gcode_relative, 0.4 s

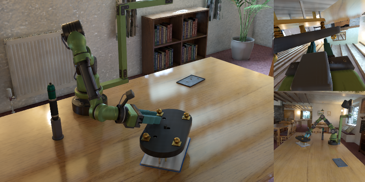R 441 48 124, 27 92 -30, -96 28 0, 30. Camera 1268 -612 718, -74 52 -42, 58 81 -2

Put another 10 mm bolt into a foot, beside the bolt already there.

G91 G1 X-0.1 Y0.1 Z-3.9
